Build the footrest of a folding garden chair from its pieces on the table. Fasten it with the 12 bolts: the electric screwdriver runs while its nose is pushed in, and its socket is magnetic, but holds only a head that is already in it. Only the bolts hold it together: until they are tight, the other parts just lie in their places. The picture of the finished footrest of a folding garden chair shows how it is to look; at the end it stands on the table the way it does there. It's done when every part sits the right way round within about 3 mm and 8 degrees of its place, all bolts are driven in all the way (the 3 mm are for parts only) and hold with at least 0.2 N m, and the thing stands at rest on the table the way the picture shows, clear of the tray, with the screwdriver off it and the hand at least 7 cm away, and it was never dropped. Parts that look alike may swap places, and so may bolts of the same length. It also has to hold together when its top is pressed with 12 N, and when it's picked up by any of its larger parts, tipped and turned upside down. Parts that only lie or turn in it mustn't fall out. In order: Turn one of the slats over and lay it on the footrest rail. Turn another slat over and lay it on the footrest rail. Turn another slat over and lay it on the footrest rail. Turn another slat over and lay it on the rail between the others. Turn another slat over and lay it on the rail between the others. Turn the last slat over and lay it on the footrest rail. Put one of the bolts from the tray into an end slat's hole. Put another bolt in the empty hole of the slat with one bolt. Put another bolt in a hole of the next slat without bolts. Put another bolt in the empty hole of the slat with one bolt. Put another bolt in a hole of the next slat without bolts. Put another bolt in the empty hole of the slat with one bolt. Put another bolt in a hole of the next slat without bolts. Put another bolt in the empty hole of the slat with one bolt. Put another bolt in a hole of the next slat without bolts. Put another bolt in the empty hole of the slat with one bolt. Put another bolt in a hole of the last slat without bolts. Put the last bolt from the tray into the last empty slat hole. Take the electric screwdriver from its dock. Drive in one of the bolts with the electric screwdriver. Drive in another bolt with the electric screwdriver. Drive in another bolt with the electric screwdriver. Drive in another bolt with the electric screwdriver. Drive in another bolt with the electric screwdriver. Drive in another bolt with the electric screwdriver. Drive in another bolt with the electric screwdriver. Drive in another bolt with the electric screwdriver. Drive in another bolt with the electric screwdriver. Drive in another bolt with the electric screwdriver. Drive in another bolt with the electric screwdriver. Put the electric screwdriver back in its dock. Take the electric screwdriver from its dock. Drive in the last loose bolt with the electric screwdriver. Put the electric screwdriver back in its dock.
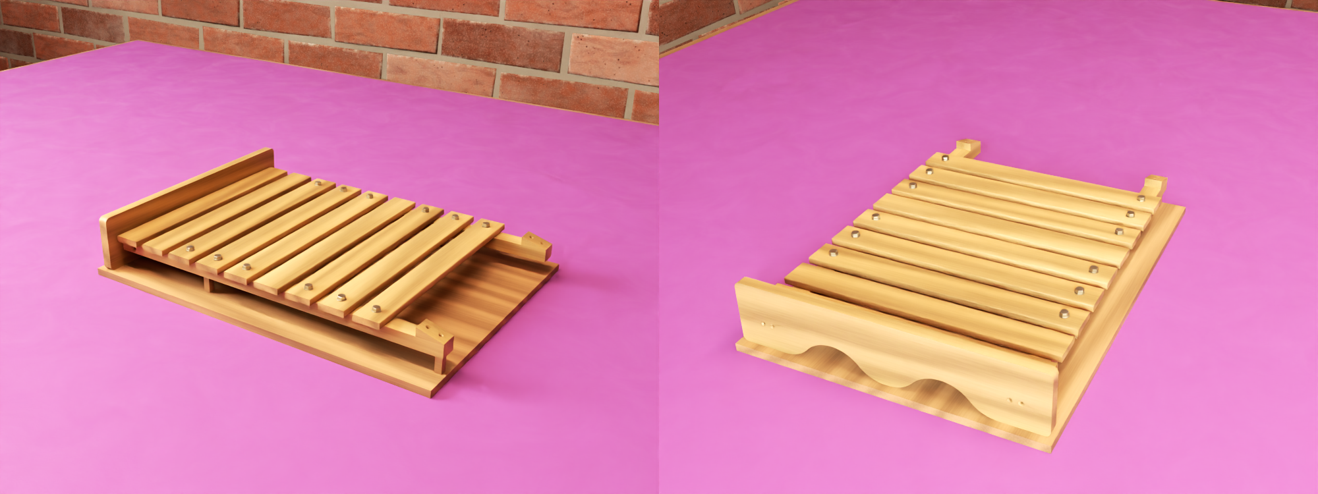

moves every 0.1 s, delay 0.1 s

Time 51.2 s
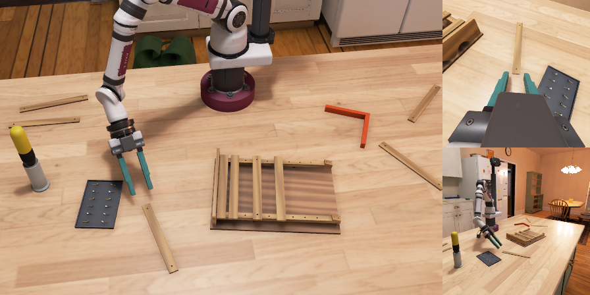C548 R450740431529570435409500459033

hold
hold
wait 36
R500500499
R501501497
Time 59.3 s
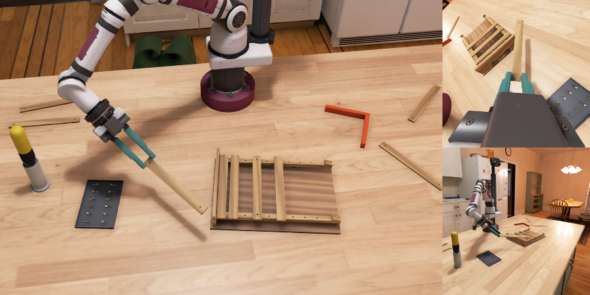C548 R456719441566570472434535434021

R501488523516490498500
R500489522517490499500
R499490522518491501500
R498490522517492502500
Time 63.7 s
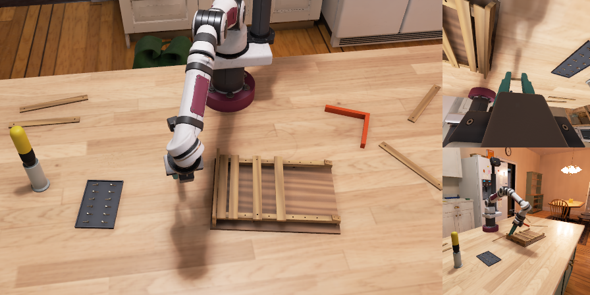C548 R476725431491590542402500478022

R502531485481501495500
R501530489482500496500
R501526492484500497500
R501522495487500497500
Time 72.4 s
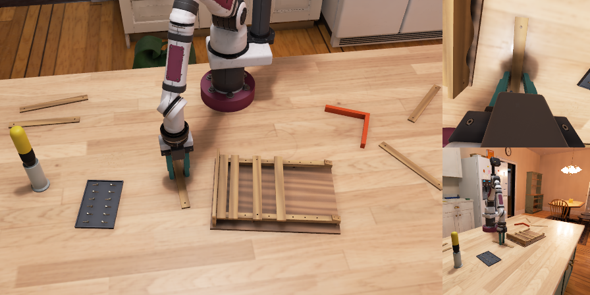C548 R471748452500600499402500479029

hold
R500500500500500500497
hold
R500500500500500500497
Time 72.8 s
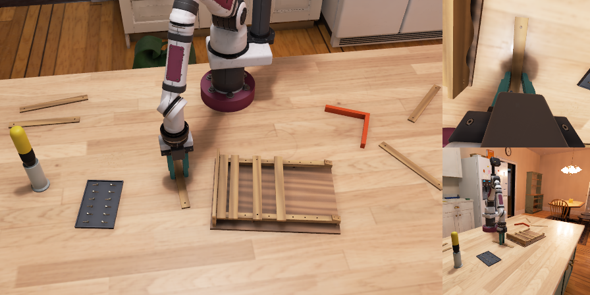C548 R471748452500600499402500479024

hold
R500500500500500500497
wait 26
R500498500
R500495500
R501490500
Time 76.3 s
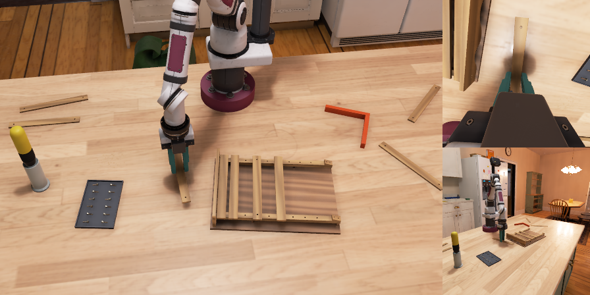C548 R472741451500600498402500480021

R532475494500503500500
R540479494501504499500
R545483493501504499500
R547486491500505499500
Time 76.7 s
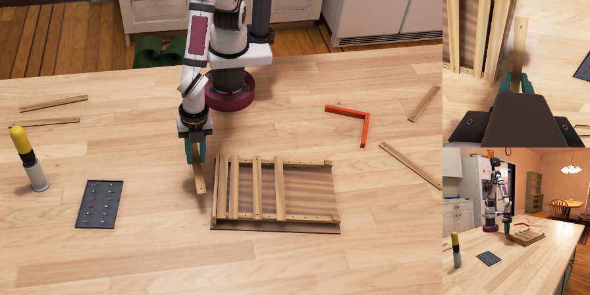C548 R485730449499600499401499485021

R548489490500505499500
R549492490500504498500
R549494490500504498500
R549495490500505499500
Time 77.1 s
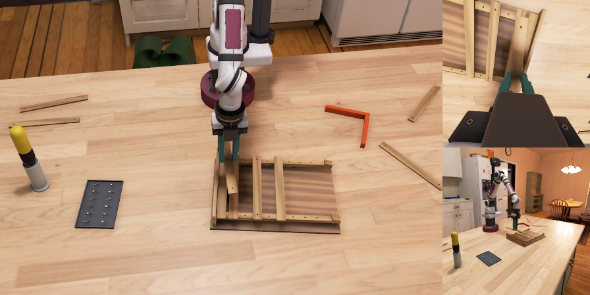C548 R506725445499600499400499491021

R550496490500505499500
R549497491500504498500
R549500492500504498500
R547504492500504498500
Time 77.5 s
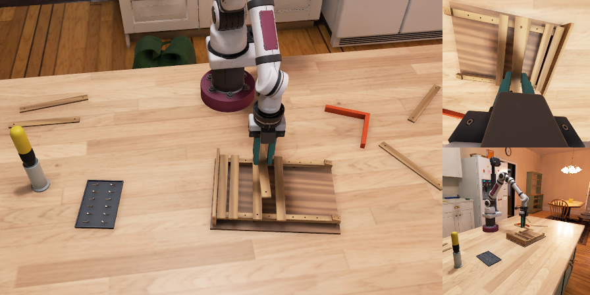C548 R527723440499600499400499498021

R544509493499504498500
R537514494499503499500
R528519495500502499500
R519522496
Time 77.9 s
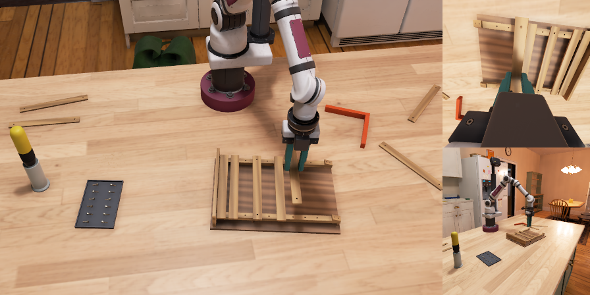C548 R545726437499600499400499504021

R511522498
R505518499
R502513499
R501507499
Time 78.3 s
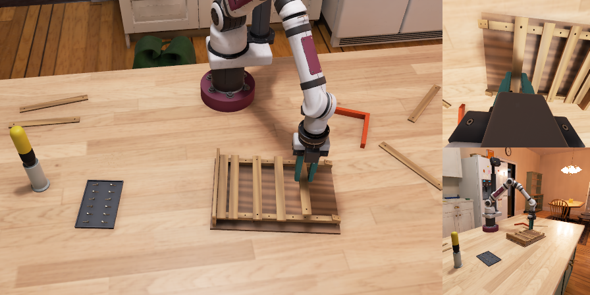C548 R551735436500600499400500505021

R501503500
hold
hold
hold
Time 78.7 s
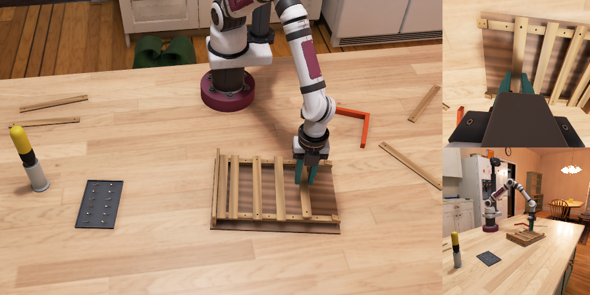C548 R551737436500600499400500504021

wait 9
R500502499500501500500
R499505499
R499506500
R500506500
R500505500
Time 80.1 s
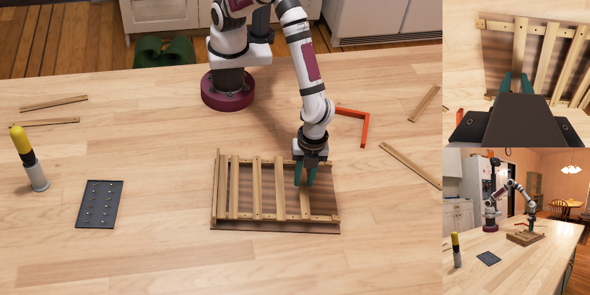C548 R551739436500600499400500505021

R500504500
R500504500
R500503500
hold
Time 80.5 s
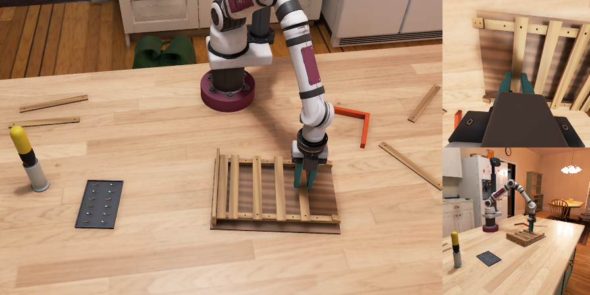C548 R551741436500600499400500505021

R500501500
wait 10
R500501500500500500505
hold
hold
hold
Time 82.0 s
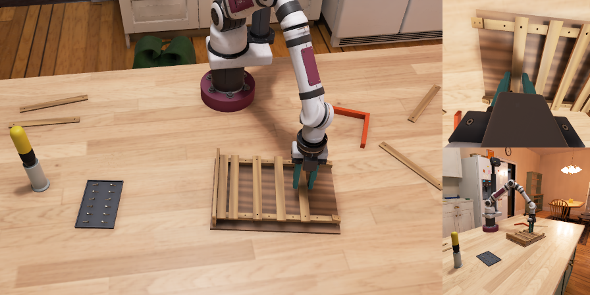C548 R551741436500600499400500505026

R500499500
R500497500
R500495500
R500492499
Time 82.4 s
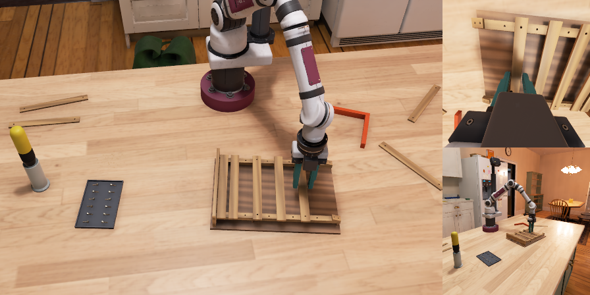C548 R551740436500600499400500505026

R499488499
R499488500
R500490500
R501495500
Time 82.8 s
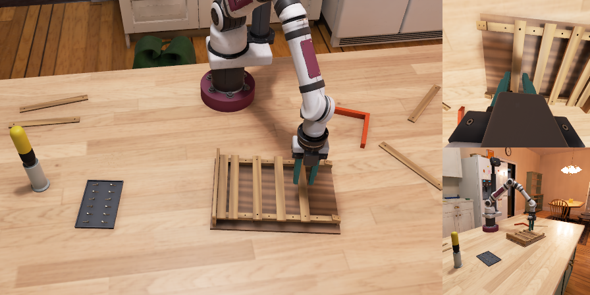C548 R551736436500600499400500505026

hold
R500500500
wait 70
R502499501
R505498504
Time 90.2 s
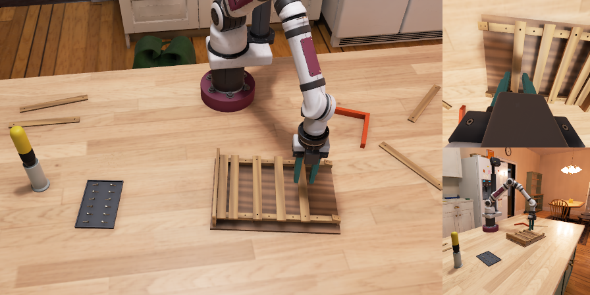C548 R551735436500600499400500505026

R511497508501501500507
R517495513502502499500
R523494519503503498500
R530493525506504498500
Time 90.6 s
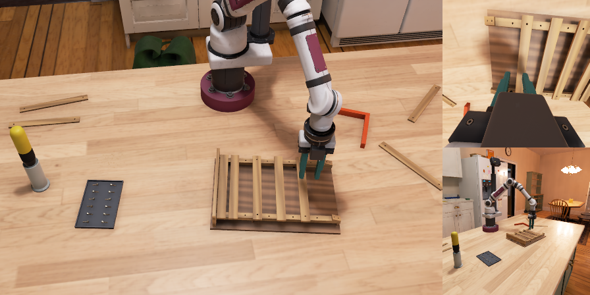C548 R556733439500600500400500507030

R535492529509506497500
R539493532510508496500
R541494534511508495500
R542494533512508495500
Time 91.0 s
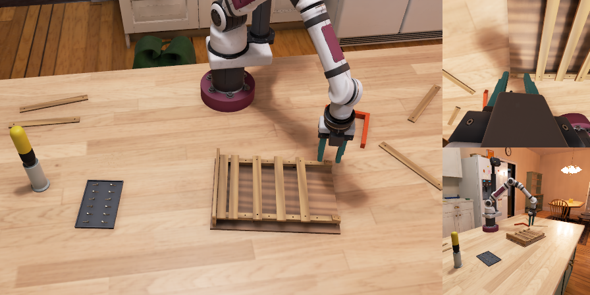C548 R571730451505599510401503516033

R542494532512509495500
R543494532512509495500
R543495532512509495500
R543497532511509494500
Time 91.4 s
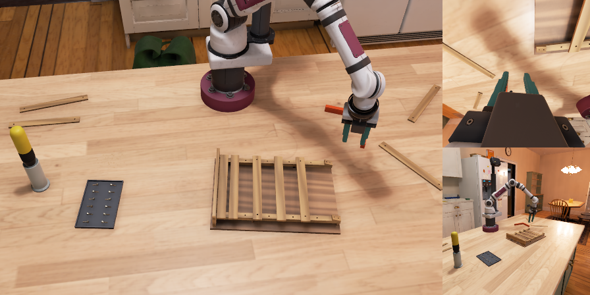C548 R589728465513596525404505529033

R543499533511509494500
R544500533512509495500
R544501533512509495500
R543501532511509494500
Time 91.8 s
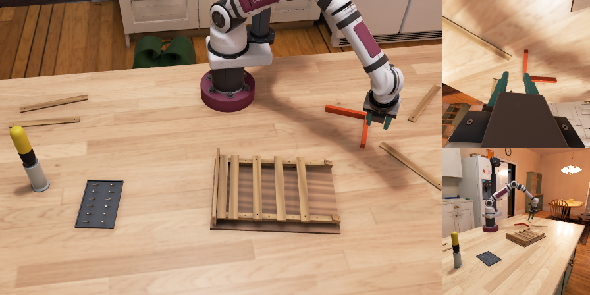C548 R608727479523590538410505542033

R542502531511509494500
R542504531512509494500
R541507530511509495500
R538510528509508495500
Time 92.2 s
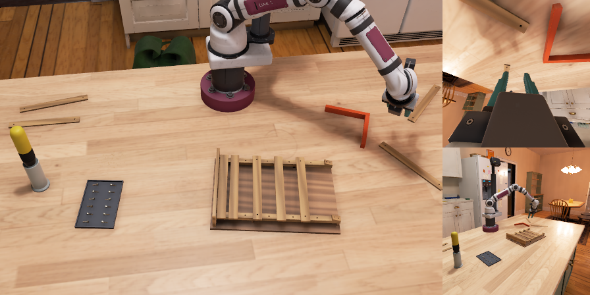C548 R627728493534580548416503554033

R533515525508507496500
R526519519506505497500
R518520513
R511519507501502498500
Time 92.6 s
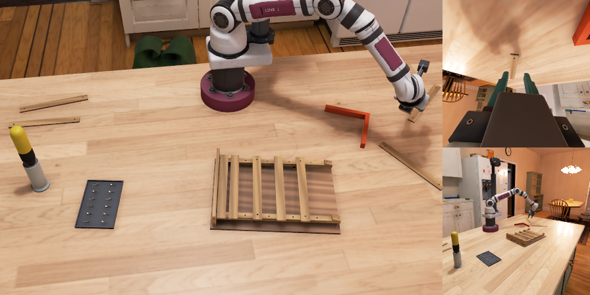C548 R641734504542573554421500562033

R506515502
R503511500
R502507500
hold
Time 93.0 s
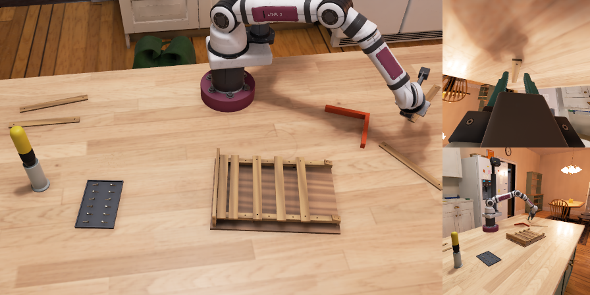C548 R644741506544572554422500563033

hold
hold
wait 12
R500502499
R499505498
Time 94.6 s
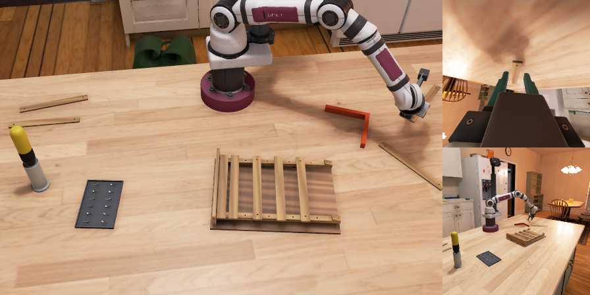C548 R645741506544572554423501563033

R498508498
R498510498
R499510498
R500508499
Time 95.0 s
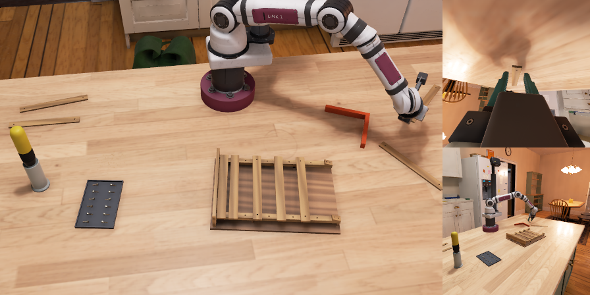C548 R644745505544572554423500563033

R500505500500500500497
hold
R500500500500500500497
R500500500500500500497
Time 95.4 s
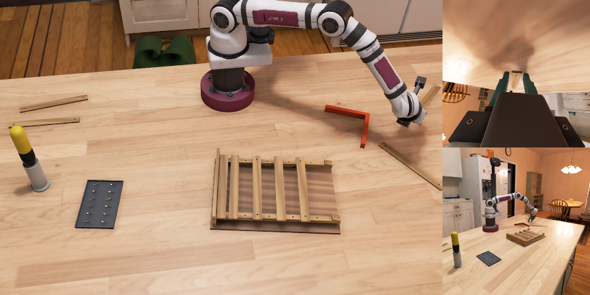C548 R644747505544572554422500563030

hold
R500500500500500500497
hold
R500500500500500500497
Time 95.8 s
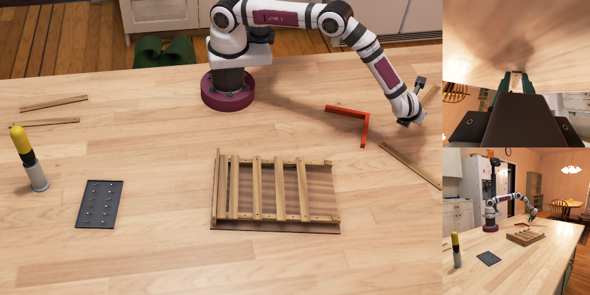C548 R644747505544572554422500563024

hold
R500500500500500500497
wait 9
R500499500
R500496500
R499491500
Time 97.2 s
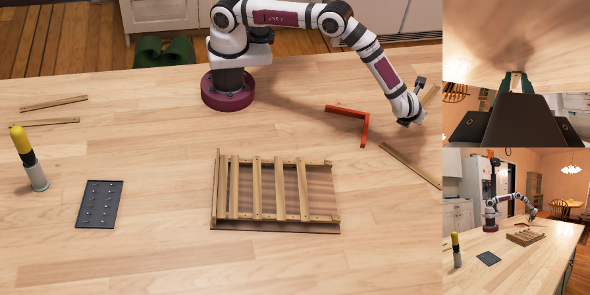C548 R644747505544572554422500563021

R499483500499500500500
R499476499
R495469494496499502500
R491465488492497504500
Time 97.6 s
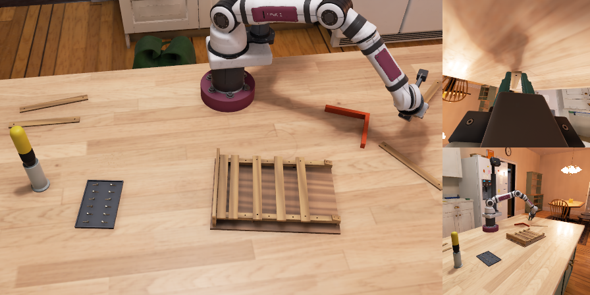C548 R644740505545572553423501563021

R489466482488496505500
R487470478486496506500
R485474475484495507500
R484478474483495507500
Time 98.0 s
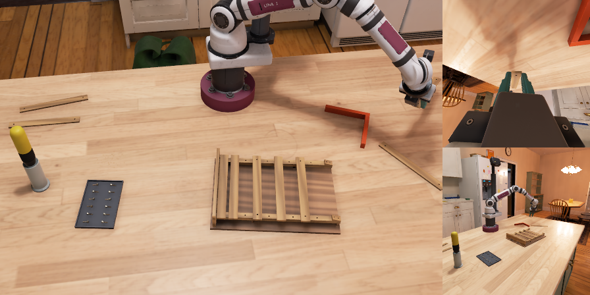C548 R639725498537583542420506559021

R483479473482495507500
R482478471482495507500
R481479469482495507500
R481481468482495508500
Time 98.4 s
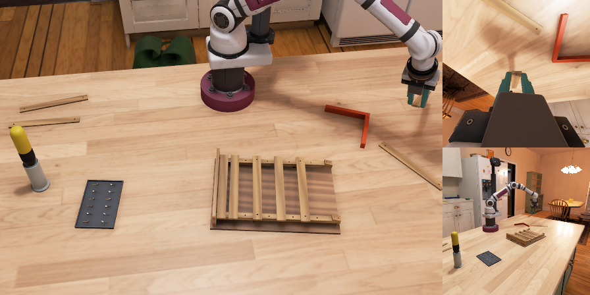C548 R631715486526594521415512551021

R481482468482495508500
R480482468482495507500
R480483468482495507500
R481484467482495507500
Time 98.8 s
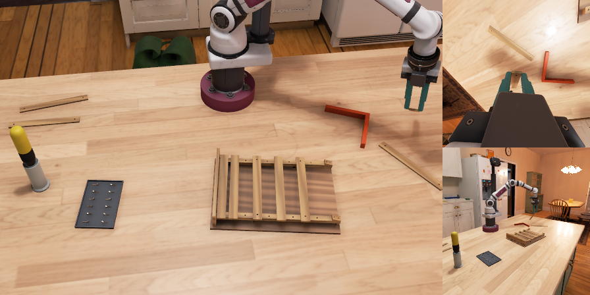C548 R622707472516599498410515540021

R480486466482495508500
R478487465482496508500
R478487465482496507500
R479488465482495507500
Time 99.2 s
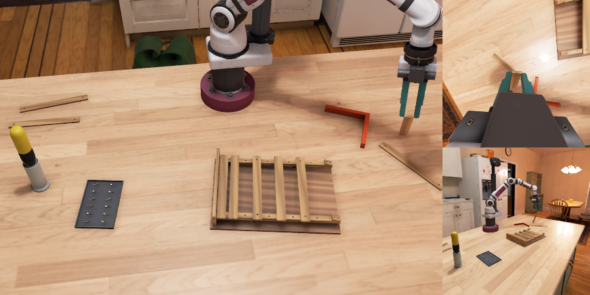C548 R613701457506596473406515530021

R480489465482495507500
R479490465482495507500
R479491465482495507500
R480493464482496508500
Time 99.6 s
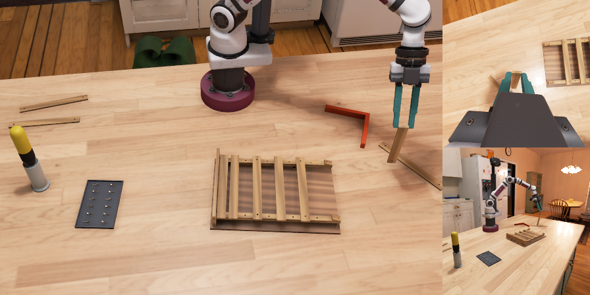C548 R604696442500586450403512519021

R480495464482496507500
R479496464482496507500
R480497467484496506500
R482500470486496505500
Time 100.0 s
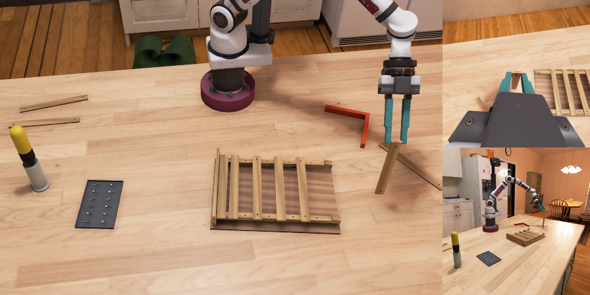C548 R595693426496570429401505511021

R482504474489497504500
R482507481492498503500
R486511492495499502500
R491514503
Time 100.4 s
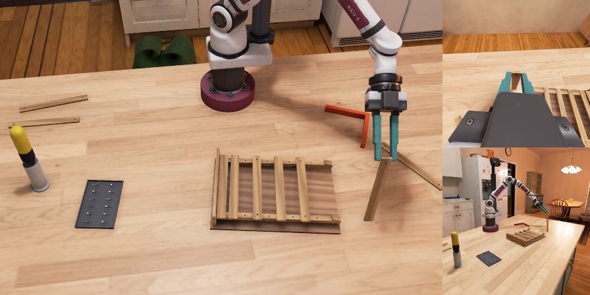C548 R587694415496558419400500505021

R495513511
R498510516
R500507518
R501506520
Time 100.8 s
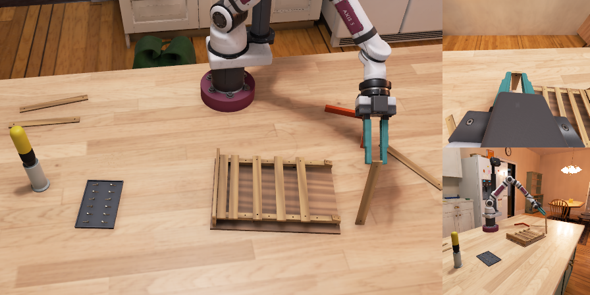C548 R584700419496556417400500505021

R501506525
R500509531
R500512534503500500500
R500515535508500500500
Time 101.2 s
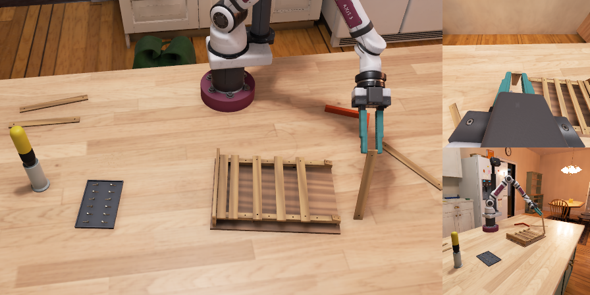C548 R585702431496556417400500505022

R501518536513500500500
R502520537517500500500
R502522536519500500500
R502525535520500499500
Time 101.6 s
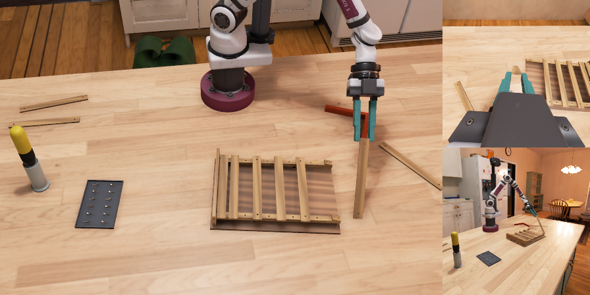C548 R585709446496568427400500505022

R502528530520500499500
R501529525521500499500
R501531521521500499500
R501532519520500499500
